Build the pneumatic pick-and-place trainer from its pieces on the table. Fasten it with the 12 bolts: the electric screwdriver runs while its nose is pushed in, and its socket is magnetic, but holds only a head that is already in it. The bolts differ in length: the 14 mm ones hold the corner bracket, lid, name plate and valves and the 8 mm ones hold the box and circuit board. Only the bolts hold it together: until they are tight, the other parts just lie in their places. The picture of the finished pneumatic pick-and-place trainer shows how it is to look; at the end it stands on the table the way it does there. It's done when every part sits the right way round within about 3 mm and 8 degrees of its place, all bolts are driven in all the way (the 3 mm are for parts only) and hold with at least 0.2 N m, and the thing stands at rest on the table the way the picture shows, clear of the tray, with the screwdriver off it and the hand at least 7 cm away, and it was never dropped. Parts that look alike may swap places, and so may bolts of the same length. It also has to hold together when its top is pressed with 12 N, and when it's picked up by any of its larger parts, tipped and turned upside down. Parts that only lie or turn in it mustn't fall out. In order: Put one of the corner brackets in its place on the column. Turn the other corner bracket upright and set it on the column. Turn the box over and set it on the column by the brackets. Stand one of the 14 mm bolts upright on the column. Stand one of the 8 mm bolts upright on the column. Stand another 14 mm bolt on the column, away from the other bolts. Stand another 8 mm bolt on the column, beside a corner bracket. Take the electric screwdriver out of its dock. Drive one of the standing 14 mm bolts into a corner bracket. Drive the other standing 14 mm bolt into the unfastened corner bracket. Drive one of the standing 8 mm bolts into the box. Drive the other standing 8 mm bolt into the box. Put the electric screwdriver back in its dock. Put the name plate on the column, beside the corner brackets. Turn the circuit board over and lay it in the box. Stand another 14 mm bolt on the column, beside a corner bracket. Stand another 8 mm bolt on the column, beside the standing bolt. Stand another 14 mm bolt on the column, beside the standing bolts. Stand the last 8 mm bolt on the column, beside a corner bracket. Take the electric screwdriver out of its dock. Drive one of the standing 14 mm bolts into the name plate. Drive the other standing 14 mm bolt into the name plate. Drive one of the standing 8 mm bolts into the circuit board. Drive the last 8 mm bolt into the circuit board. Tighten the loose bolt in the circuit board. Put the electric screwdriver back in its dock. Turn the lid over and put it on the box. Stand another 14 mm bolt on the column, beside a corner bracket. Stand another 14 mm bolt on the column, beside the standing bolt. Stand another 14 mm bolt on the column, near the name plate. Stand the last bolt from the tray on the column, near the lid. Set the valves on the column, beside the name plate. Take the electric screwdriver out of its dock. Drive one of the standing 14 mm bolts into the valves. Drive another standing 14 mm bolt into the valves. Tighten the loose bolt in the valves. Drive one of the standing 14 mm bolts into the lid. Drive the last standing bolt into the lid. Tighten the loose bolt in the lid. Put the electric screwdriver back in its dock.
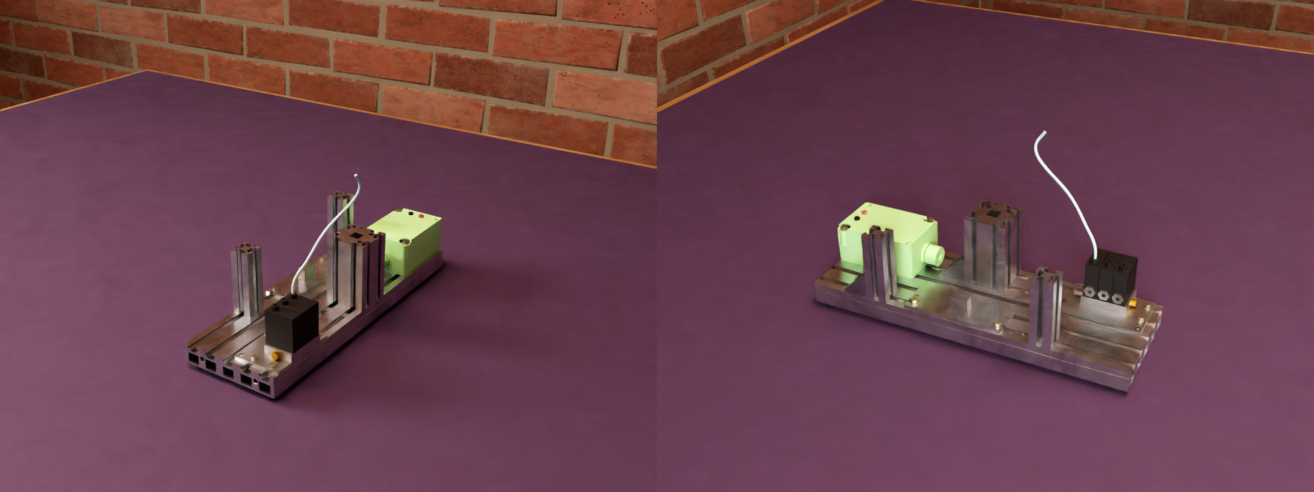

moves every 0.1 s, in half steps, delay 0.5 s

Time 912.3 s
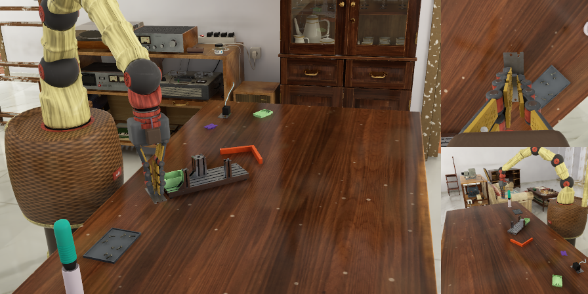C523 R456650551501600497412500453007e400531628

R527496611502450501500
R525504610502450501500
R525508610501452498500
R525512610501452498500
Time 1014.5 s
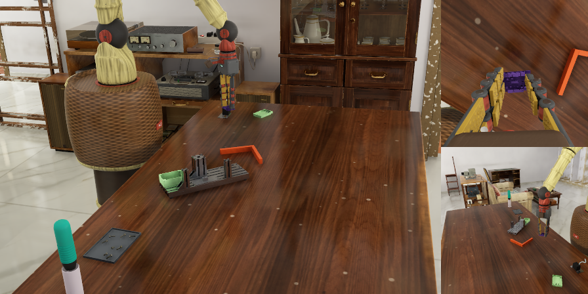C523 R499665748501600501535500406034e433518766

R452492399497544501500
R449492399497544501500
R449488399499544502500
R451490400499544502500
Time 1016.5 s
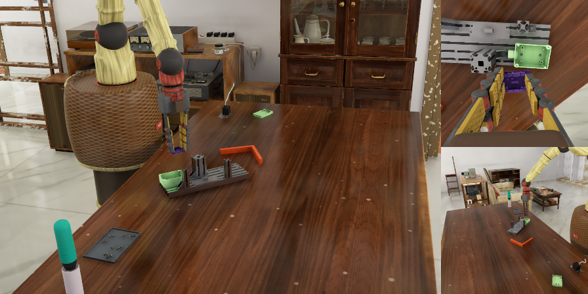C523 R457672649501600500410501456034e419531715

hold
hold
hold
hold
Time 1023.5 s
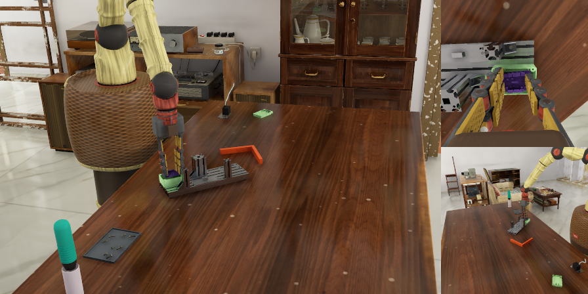C523 R454685642501600499408500460034e420540708

hold
hold
hold
hold
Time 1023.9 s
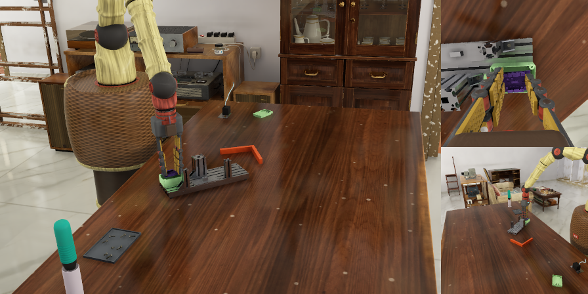C523 R453685642501600498408500461034e419540708

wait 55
R499498502
R499498502497502501500
R501500503
hold
R499500502
R499500502
R496500502500496500500
R496498502500492500500
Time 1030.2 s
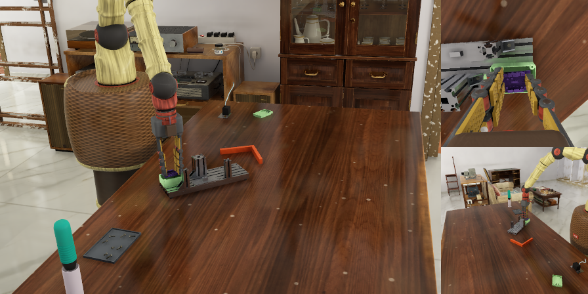C523 R453685642501600497408500462034e420540708

R495498504500490500500
R497498505500492500500
R497498505500494500500
R499500502
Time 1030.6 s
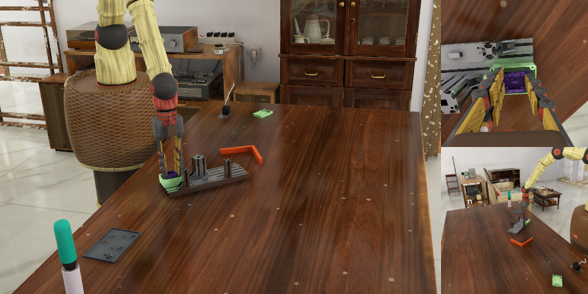C523 R453686642501600497408500462034e420540708

hold
R499500502
R498502503
R498504503
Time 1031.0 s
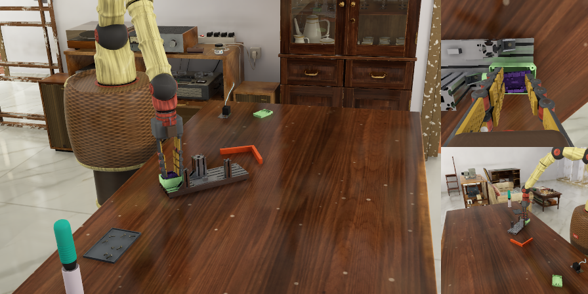C523 R453686643501600497410500456034e420540708

R498504503
R499502502
R499504502
R499504502
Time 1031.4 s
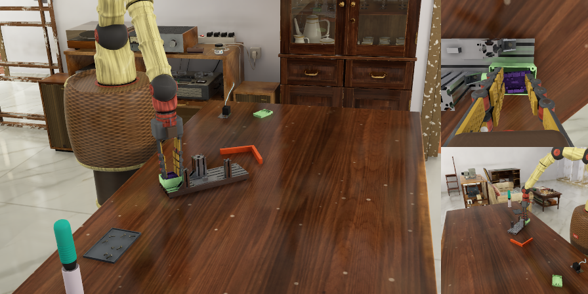C523 R453687643501600497410500455034e420541708

R499502502
R497500501
hold
R499500502
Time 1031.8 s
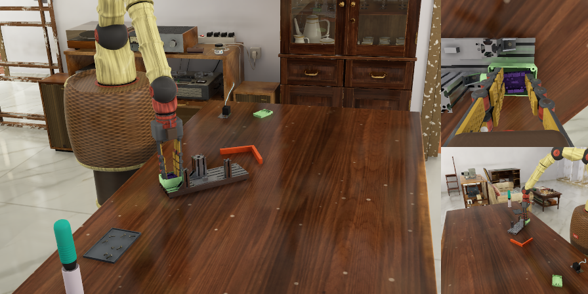C523 R453689643501600497410500455034e420542707

R501500503
R501500503
R501498503
R501498503
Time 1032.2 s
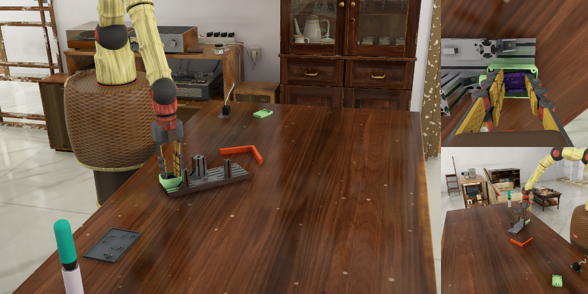C523 R452690643501600497410500455034e420542707

hold
hold
hold
hold
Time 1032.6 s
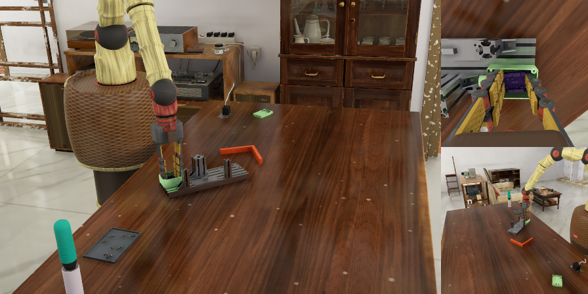C523 R453691643501600497410500455034e420543706

hold
hold
hold
hold
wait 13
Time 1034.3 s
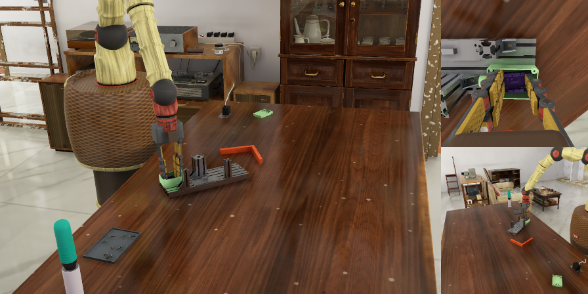C523 R453691643501600497410499455034e421543706

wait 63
R499498502
R499500502500500500515
hold
hold
hold
R499498502500500500505
R499498502500500500495
R499498502498500499490
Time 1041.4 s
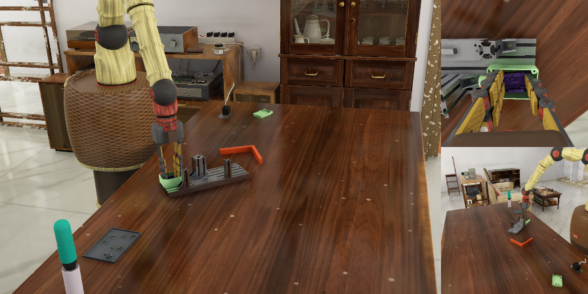C523 R453691643501600497410499455034e421543706

hold
hold
R499498502500500500493
hold
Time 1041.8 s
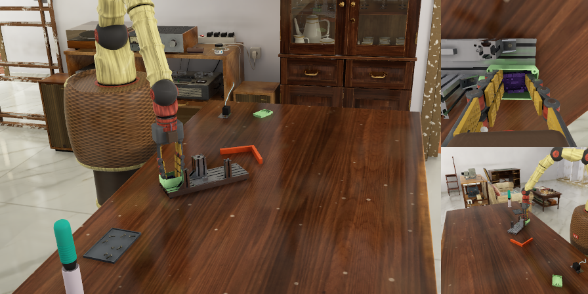C523 R453691643500600498410499456048e421543706

hold
hold
hold
hold
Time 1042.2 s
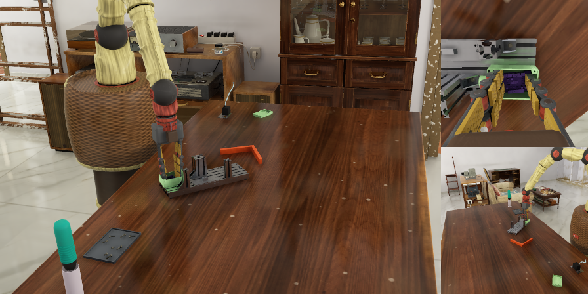C523 R453691643501600497410499455037e421543706

R499500502500500500500
hold
hold
hold
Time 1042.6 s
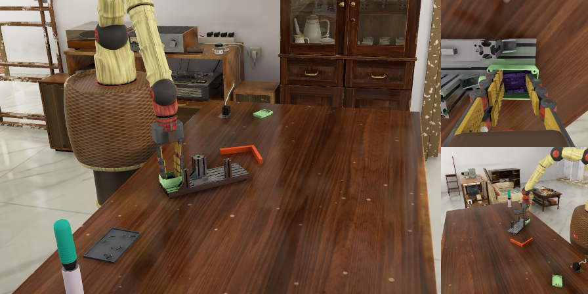C523 R453691643501600497411500455035e421543706

R499498502500500500505
hold
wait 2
R499498502498500499495
hold
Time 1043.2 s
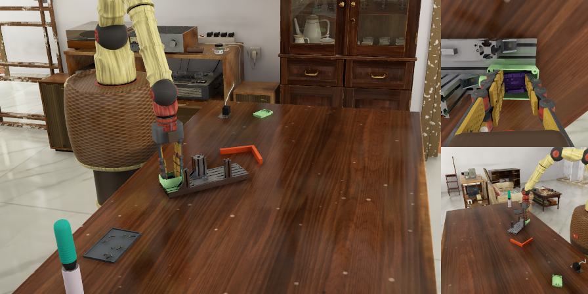C523 R453691643501600498411500455035e421543706

hold
hold
hold
hold
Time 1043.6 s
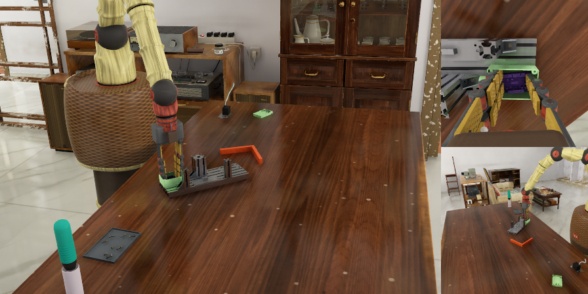C523 R453691643501600498411500455039e421543706

hold
hold
hold
R499498502500500500505
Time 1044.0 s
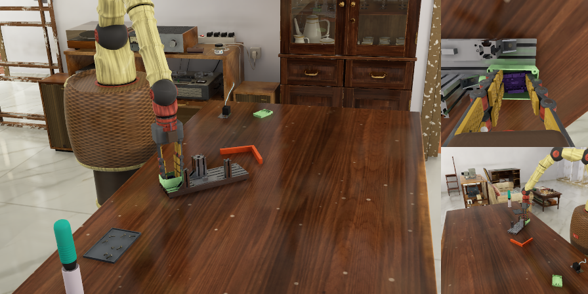C523 R453691643501600497411500455035e420543706

hold
hold
hold
R499498502498500499495
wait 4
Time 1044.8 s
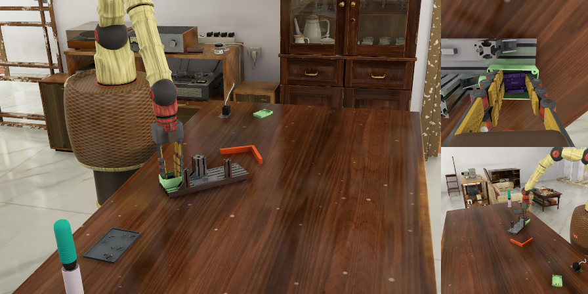C523 R453691643501600498411500455039e421543706

hold
hold
hold
hold
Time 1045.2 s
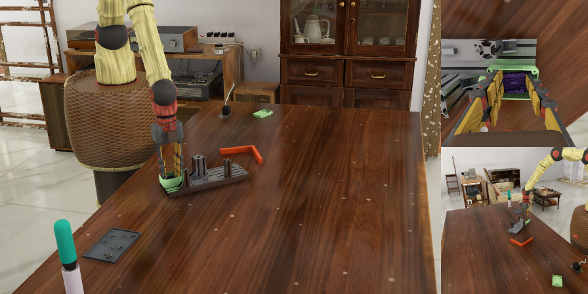C523 R453691643501600497411500455035e420543706

R499498502500500500505
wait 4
R499498502500500500495
hold
hold
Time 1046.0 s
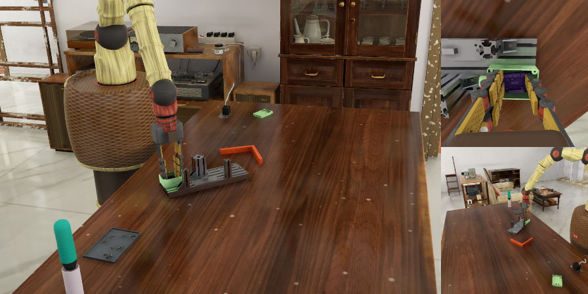C523 R453691643501600498411500455036e420543706

hold
hold
hold
hold
hold
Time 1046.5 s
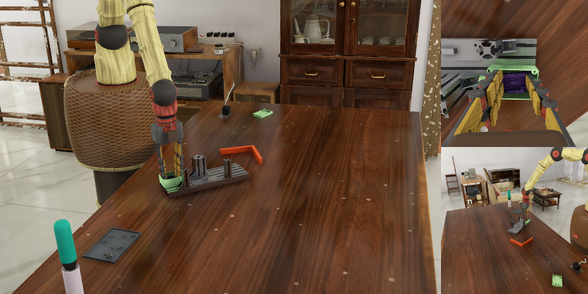C523 R453691643501600498411500455038e420543706

hold
R499498502498500499504
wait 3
R499498502500502500496
hold
hold
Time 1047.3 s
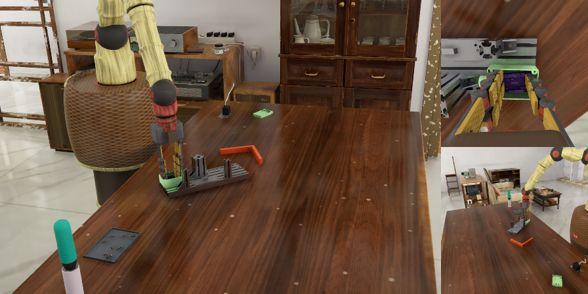C523 R453691643502600497411500455035e420543706

hold
hold
hold
hold
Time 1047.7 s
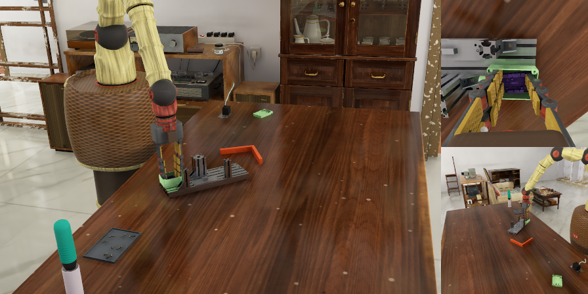C523 R453691643501600498411500455039e420543706

hold
R499498502499500502504
hold
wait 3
R499498502498500499496
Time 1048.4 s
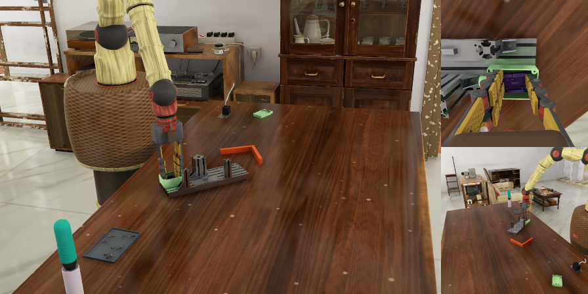C523 R453691643501600498410500455036e420543706

hold
hold
hold
hold
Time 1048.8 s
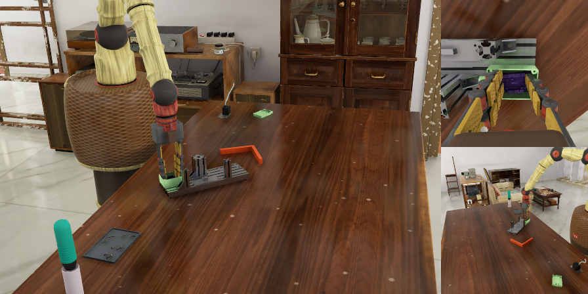C523 R453691643501600497410499455039e421543706

R499498502500500500500
hold
hold
hold
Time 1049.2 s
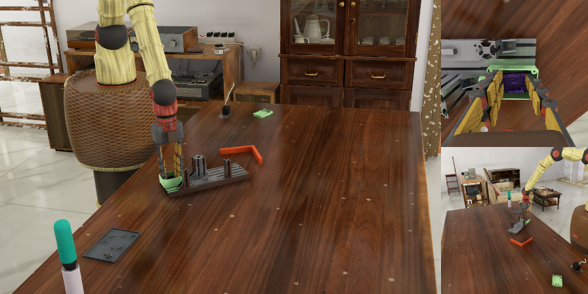C523 R453691643501600497410500455035e420543706

R499498502500500500504
R499488502
R499464502
R499438502498500499481
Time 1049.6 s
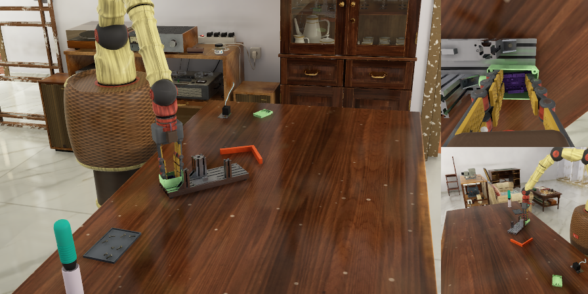C523 R453691643501600498411500455035e420543706

R502418501
R501412503500500500470
R502416501
R501428503
R499446502
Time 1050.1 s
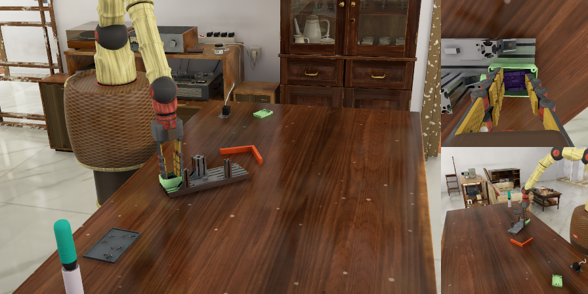C523 R453685642501600497411500455040e419539709

R497466501
R497482501
hold
hold
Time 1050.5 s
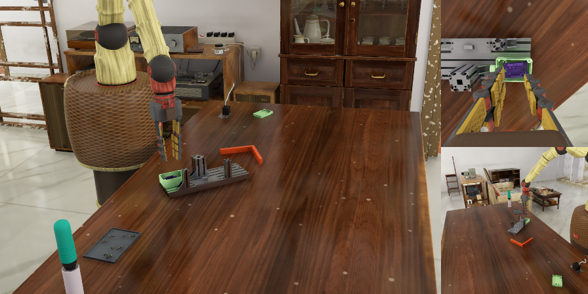C523 R453667643502600497411500455018e417530715

hold
hold
hold
hold
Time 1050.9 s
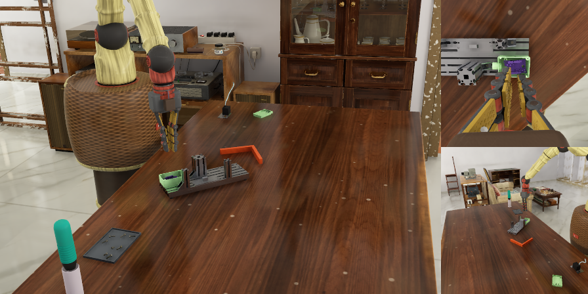C523 R453665642501600497411500455010e416528716

hold
B500493499
B500481497
B499468495
B499458494
B499453493
B500454493
B500461494
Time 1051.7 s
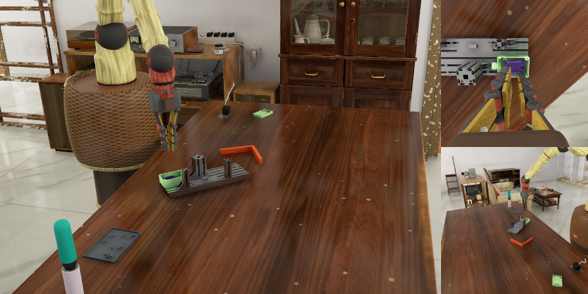C523 R451664638501600497410500456010e415528712

B500473496
B499487498
hold
hold
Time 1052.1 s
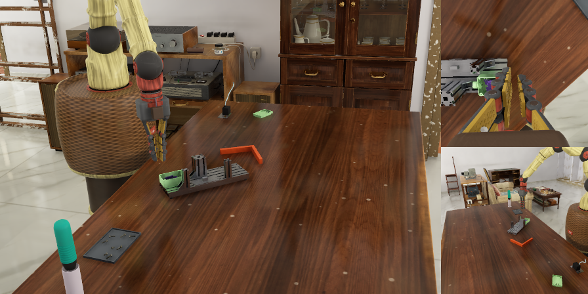C523 R443665618502600498409500457010e408528695

hold
hold
hold
hold
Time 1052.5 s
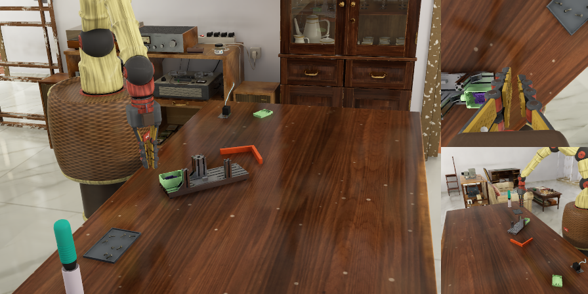C523 R441664614501600497409500458010e406527689

hold
hold
hold
hold
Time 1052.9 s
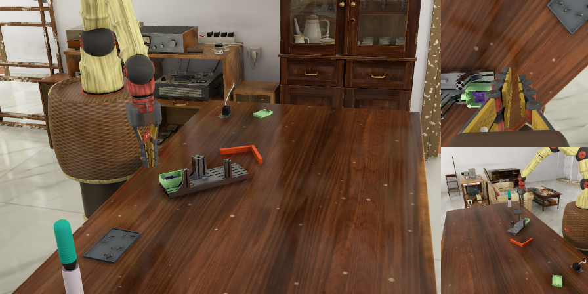C523 R441665613501600498409500458010e406528688

hold
hold
hold
hold
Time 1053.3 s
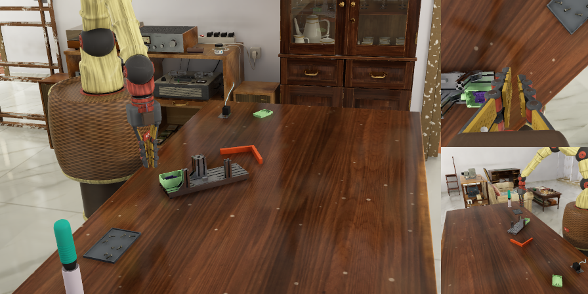C523 R441665613501600497409500458010e406528688

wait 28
R497498498500504500500
R493506481501516498500
R488514461502532497500
R483520436503548495500
R478524421506560494500
R475526411506566494500
R472528407504568493500
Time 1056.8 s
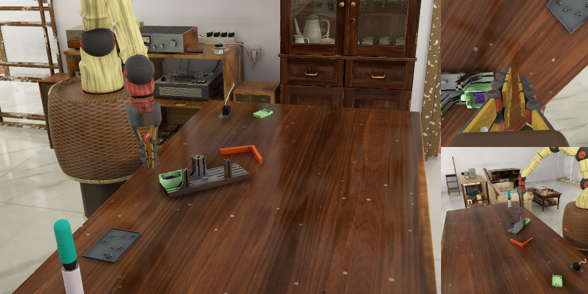C523 R440666611502600498406501465010e406529686

R472526407504568493500
R473524410504568493500
R475526414503568495500
R473530417503566495500
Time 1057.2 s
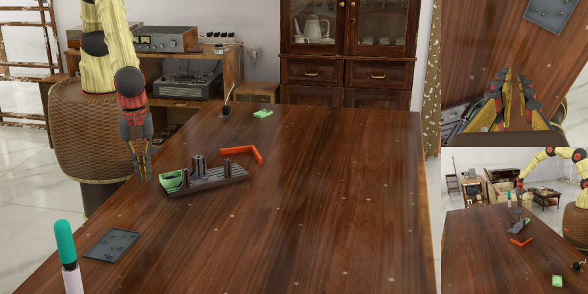C523 R437671596504600501400504501010e404539674

R474538420502564494500
R474544423502554494500
R475552436501532496500
R482552452
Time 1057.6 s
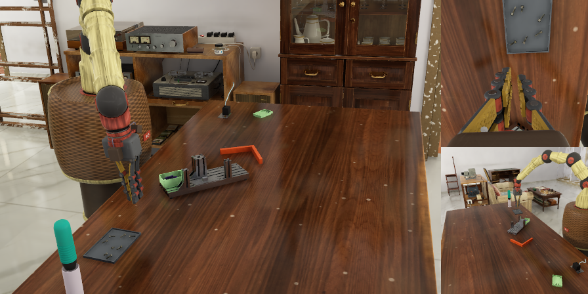C523 R430678573510600503415507553010e401553661

R491546477
R499532494
R502520504
R501512506497500501500
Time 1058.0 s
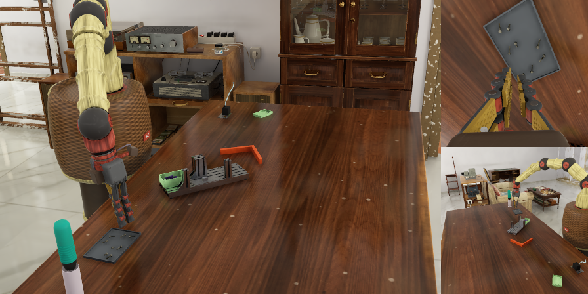C523 R425686559513599502436507576010e397570651

hold
hold
R499496502
hold
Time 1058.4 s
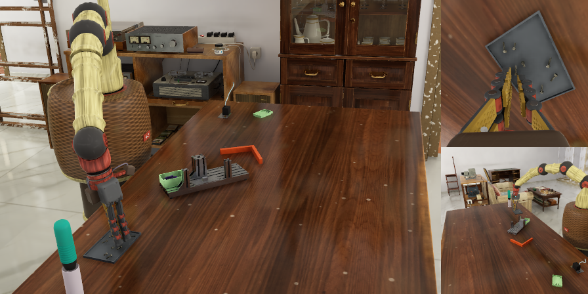C523 R425695556514599501436508577010e396578648

hold
hold
hold
hold
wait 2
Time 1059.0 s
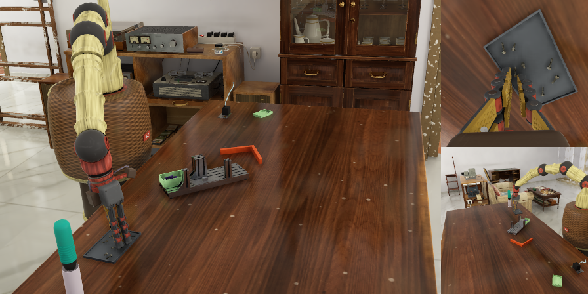C523 R425696556513599501436508577010e397578648

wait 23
R499500504496504502500
R500502507493508503500
R501502510493506503500
hold
hold
hold
hold
hold
hold
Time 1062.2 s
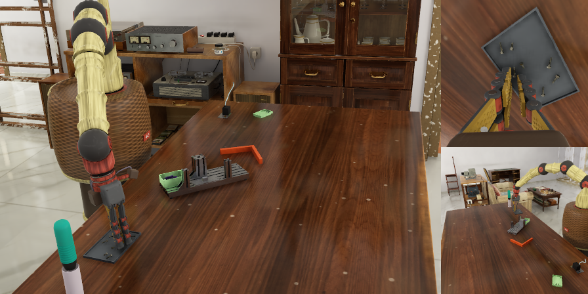C523 R425697557511599496439510578010e398576650

hold
hold
hold
hold
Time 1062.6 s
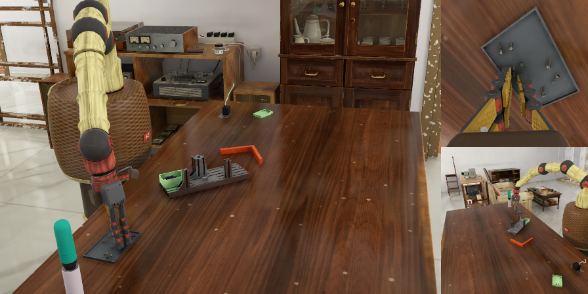C523 R425697557511599497439510578010e398576650

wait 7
R501496503
R501500503
R501504503
R501504503
R499502502
R499500502
R499502502
R499496502
hold
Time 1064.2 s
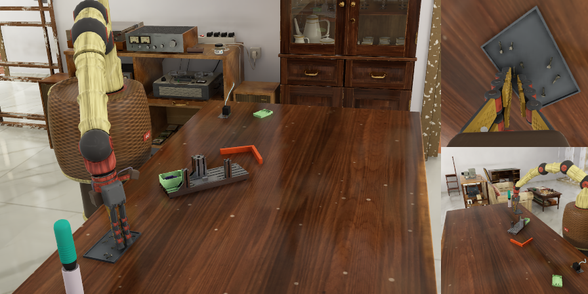C523 R425698557511599497439510578010e398577650

hold
hold
hold
R499496504
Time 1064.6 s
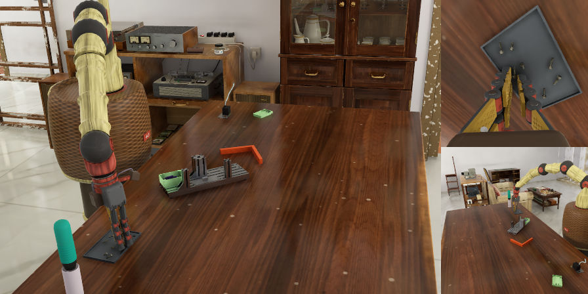C523 R425698557512599497439510578009e398577649

hold
hold
hold
hold
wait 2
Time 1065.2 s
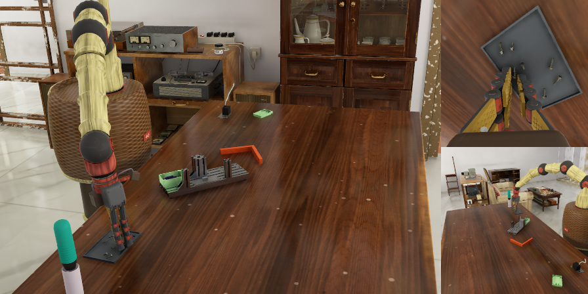C523 R425698557511599497439510578010e398577650

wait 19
R498496503500500500503
R498496503498500499503
R499496502498500499503
R499496502500502500503
R499496502500502500503
R499496502500500500496
hold
